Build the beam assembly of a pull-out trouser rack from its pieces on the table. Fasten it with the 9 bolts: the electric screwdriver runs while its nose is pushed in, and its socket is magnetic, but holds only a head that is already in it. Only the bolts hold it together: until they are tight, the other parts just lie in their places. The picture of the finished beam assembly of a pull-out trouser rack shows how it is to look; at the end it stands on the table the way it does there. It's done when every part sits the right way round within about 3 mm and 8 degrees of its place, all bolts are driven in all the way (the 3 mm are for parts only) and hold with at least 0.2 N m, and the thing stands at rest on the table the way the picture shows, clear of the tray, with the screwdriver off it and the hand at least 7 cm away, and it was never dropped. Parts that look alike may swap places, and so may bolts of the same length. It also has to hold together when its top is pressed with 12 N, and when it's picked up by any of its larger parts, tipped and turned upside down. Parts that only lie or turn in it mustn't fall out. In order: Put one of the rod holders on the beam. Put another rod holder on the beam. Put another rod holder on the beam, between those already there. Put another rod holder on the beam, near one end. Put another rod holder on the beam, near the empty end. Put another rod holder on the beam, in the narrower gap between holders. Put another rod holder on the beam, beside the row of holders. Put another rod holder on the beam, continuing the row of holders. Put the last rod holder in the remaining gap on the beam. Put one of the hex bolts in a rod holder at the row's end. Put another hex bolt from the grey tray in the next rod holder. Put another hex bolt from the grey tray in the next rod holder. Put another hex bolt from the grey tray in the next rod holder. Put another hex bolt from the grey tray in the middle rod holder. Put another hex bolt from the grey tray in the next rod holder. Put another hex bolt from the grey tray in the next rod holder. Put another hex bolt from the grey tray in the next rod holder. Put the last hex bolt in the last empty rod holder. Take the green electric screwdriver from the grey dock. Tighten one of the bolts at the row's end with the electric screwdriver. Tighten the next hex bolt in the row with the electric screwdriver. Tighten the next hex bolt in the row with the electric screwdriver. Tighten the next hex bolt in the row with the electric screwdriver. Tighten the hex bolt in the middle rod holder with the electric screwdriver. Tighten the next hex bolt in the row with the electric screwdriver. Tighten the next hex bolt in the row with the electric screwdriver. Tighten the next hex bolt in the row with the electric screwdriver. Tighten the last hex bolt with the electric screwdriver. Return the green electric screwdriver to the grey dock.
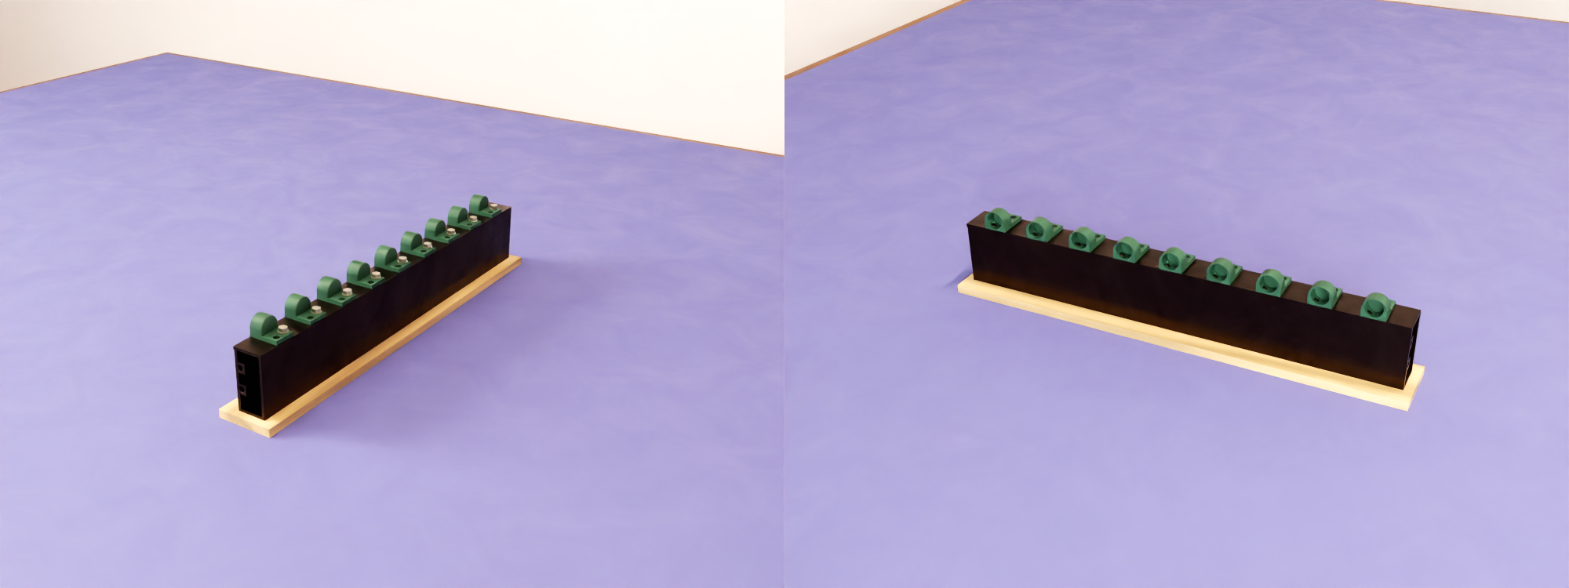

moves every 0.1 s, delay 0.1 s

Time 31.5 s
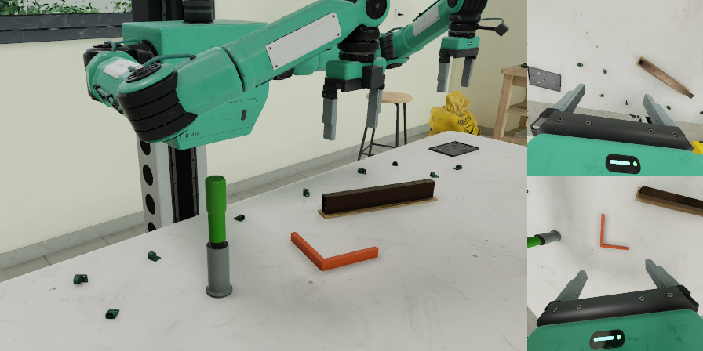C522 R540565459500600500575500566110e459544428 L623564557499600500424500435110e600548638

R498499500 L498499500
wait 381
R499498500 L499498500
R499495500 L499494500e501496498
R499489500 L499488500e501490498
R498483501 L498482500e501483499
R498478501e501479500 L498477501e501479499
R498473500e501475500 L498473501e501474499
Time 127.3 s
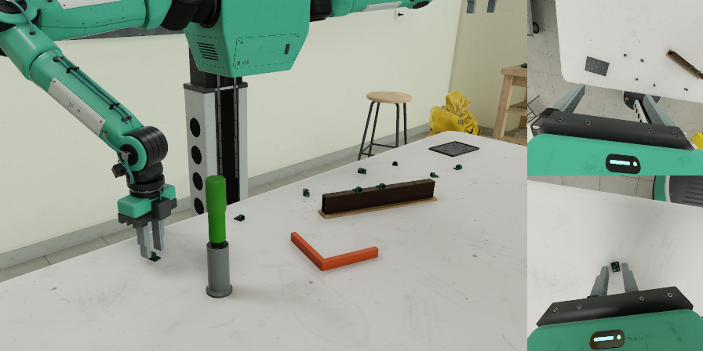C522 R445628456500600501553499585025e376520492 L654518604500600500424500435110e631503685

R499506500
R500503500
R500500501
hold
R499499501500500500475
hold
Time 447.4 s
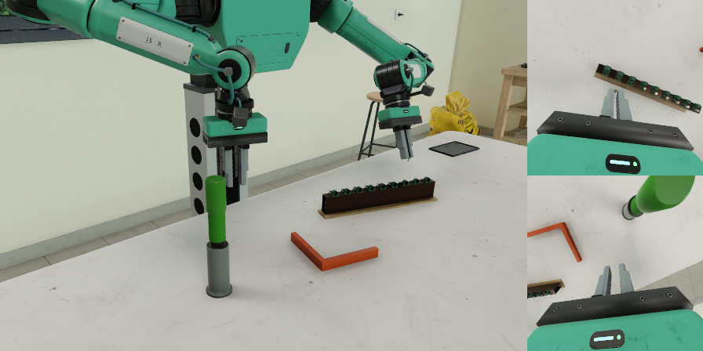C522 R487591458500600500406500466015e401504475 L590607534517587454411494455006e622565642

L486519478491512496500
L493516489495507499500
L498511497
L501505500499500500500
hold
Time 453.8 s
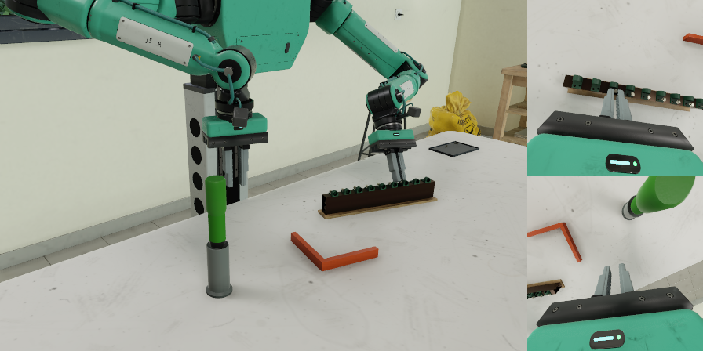C522 R487591458500600500406500466015e401504475 L586617527514582445406493466006e618570642

hold
hold
hold
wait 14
L500499501500500500515
L500499501500500500506
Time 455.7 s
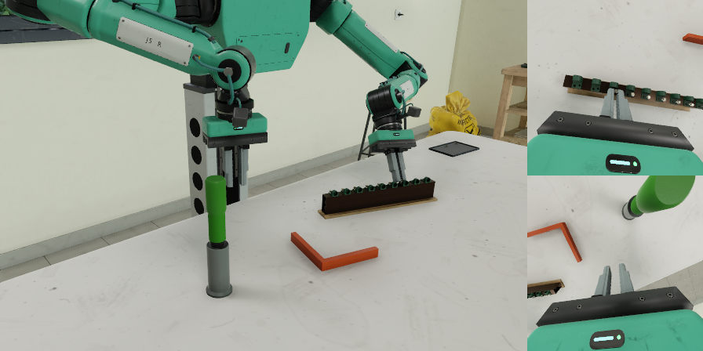C522 R487591458500600500406500466015e401504475 L587617527514582445406493466007e618570642

hold
hold
hold
hold
hold
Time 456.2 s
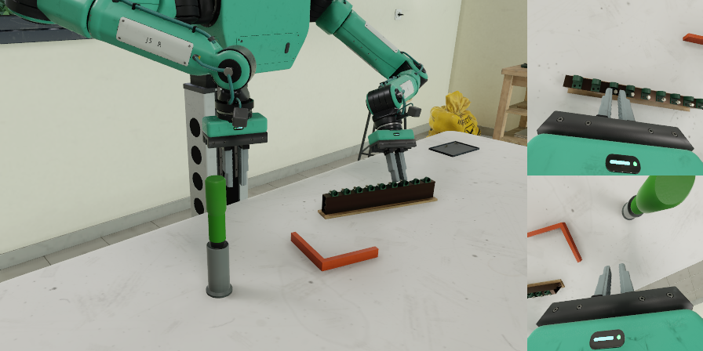C522 R487591458500600500406500466015e401504475 L587617527514582445406493466012e618570642

hold
hold
hold
hold
hold
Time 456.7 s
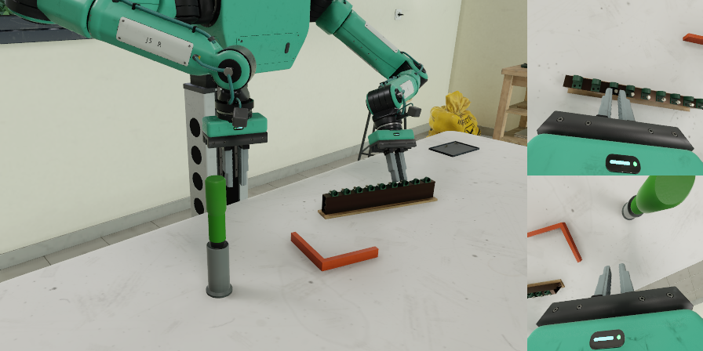C522 R487591458500600500406500466015e401504475 L587617527514582445406493466012e618570642

hold
hold
hold
hold
hold
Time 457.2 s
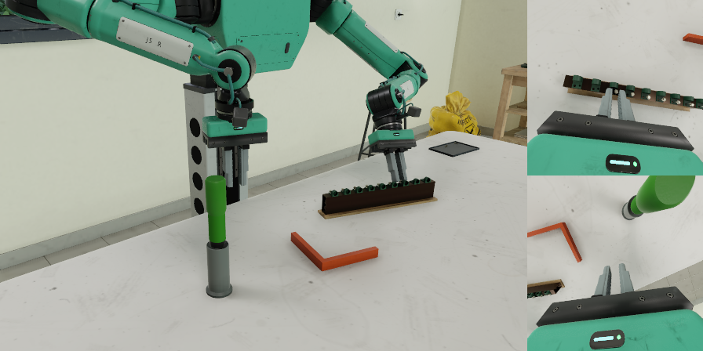C522 R487591458500600500406500466015e401504475 L587617527514582445406493466012e618570642

hold
hold
hold
hold
hold
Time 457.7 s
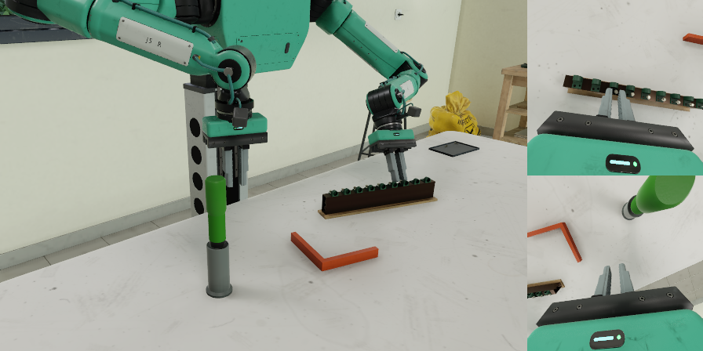C522 R487591458500600500406500466015e401504475 L587617527514582445406493466012e618570642

hold
hold
hold
hold
hold
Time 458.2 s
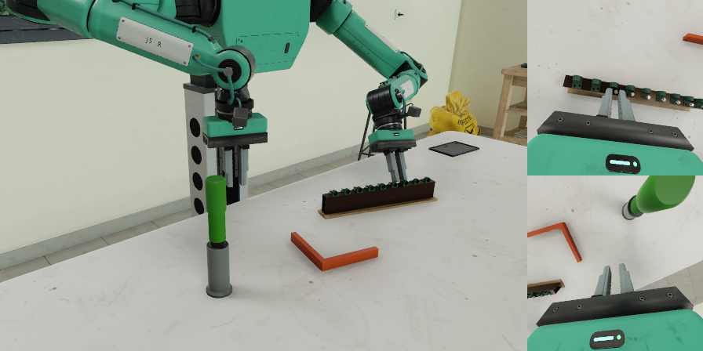C522 R487591458500600500406500466015e401504475 L587617527514582445406493466012e618570642

hold
hold
hold
L500494501e503496497
L500488502
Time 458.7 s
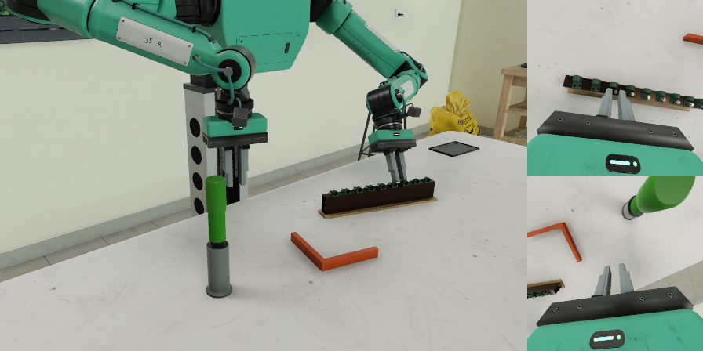C522 R487591458500600500406500466015e401504475 L586617527514582445406493466012e618570642

L505479510501496503500
L512473521502491508500
L521475533503487513500
L527482543504484516512e512479540
L529488547504482517500
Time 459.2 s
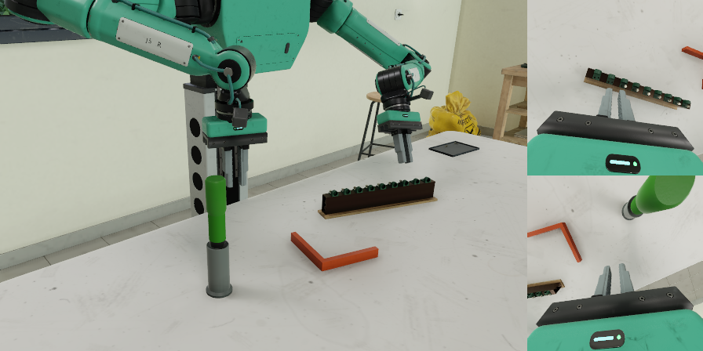C522 R487591458500600500406500466015e400505475 L594605539509587451416480450020e624562653

L529491547504481518500
L529494547505481518500
L530496547505481518500
L530498548505481518500
L530499547505481518500e498466542
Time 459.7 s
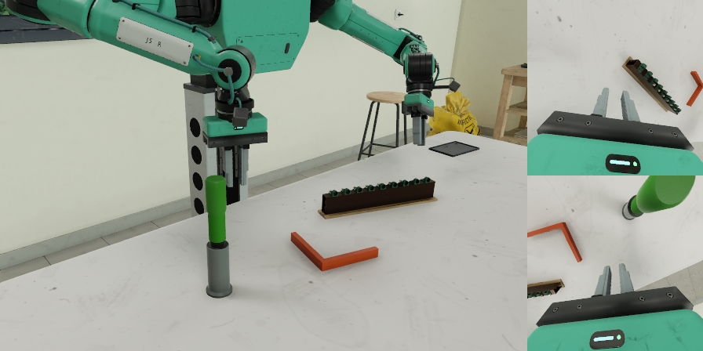C522 R487591458500600500406500466015e400505475 L610602564496591459448463423024e625549678

L529500547505481517500
L528501547505481517500
L527502546504482518500
L528502546504482518500
L528503546505481517500
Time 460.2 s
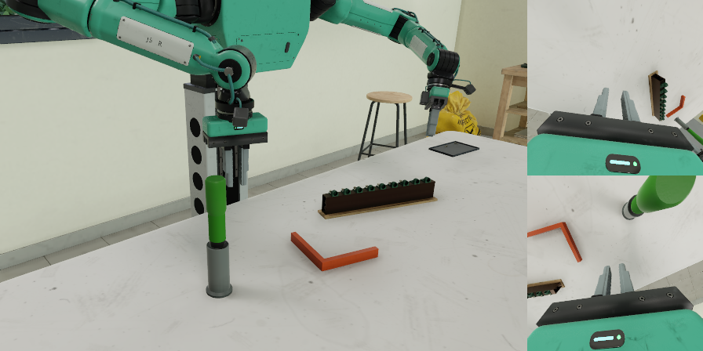C522 R487591458500600500406500466015e401504475 L624603585481591463485460410024e623534695

L527503546505481517500
L527504546505482517500
L528505546504482517500
L527507545504482517500
L526509544504482517500
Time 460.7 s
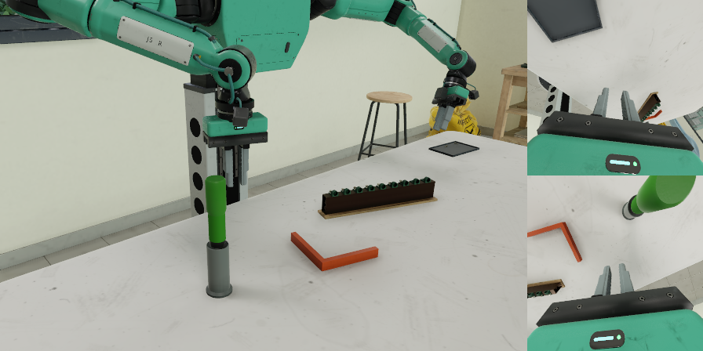C522 R487591458500600500406500466015e401504475 L639605609466585461528470409024e619519705

L526511543505482517500
L527513542505483517500
L526517541504484516500
L523523539504484514500
L517526531503487511500
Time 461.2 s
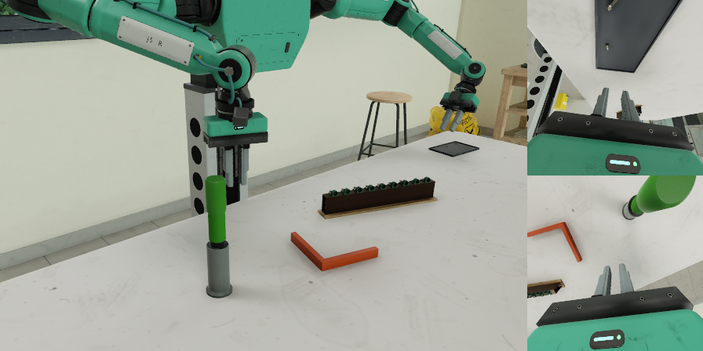C522 R487591458500600500406500466015e401504475 L654613631454576454562490422024e618519707

L511526522502491508500
L505522512502495505500
L501515505
L499507501
hold
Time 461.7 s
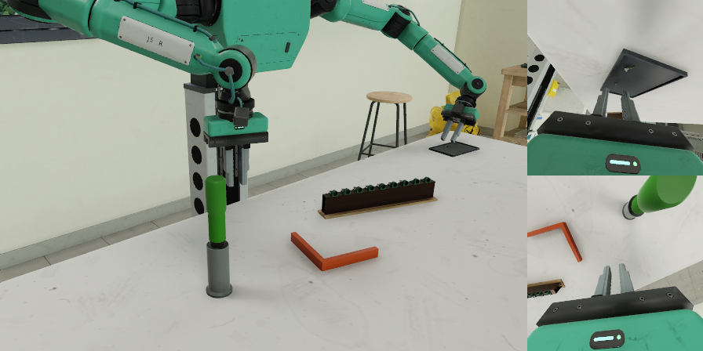C522 R487591458500600500406500466015e401504475 L658624640451573451571500430024e619530703

hold
L499499500
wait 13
L499499501500500500486
L499500500
hold
L498501499500501500500
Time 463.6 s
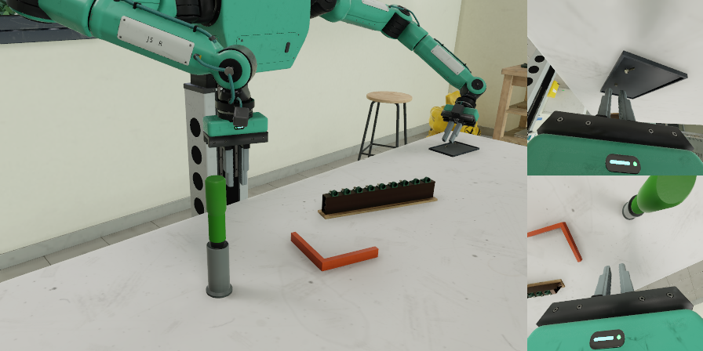C522 R487591458500600500406500466015e401504475 L658625640452573452571500430010e619530703

L498503499
L498504499500501500500
L499504500
L499502501
L499501501
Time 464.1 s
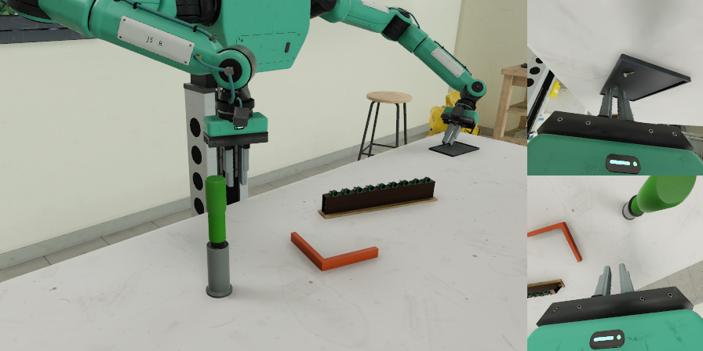C522 R487591458500600500406500466015e401504475 L658627639451573452570501429010e619532702

L499501500
L499502500
L499502500
L498501500
L498501500
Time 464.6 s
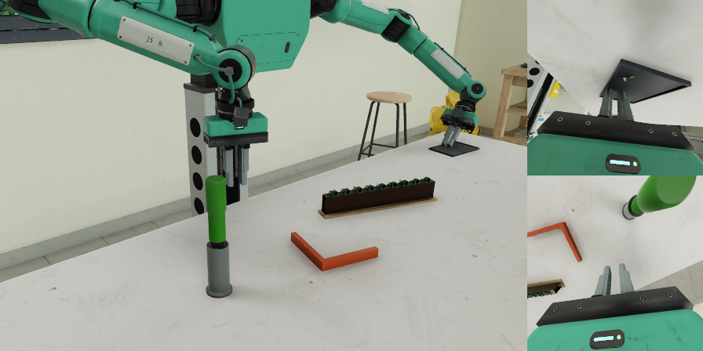C522 R487591458500600500406500466015e401504475 L658628639451573452570500429010e619533702

L499499500
hold
hold
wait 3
L499499501500500499490
hold
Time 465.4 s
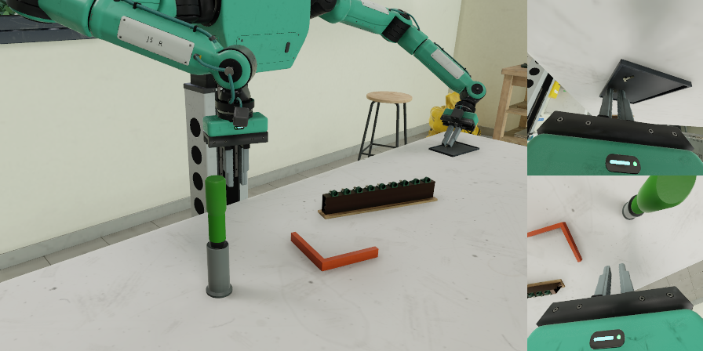C522 R487591458500600500406500466015e401504475 L658628639451573452570500429009e619533702

hold
L498499500
hold
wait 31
L499498500
L499492500
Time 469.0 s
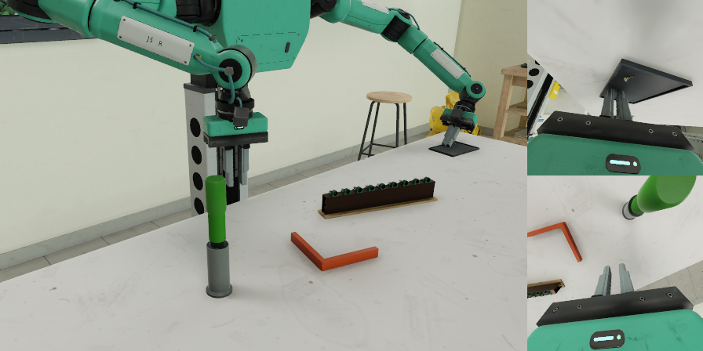C522 R487591458500600500406500466015e401504475 L658628639451573452570500429006e619532702

L499485499500501500500
L496474494501504498500
L491466486503508496500
L485465476506513493500
L480470468507517491500
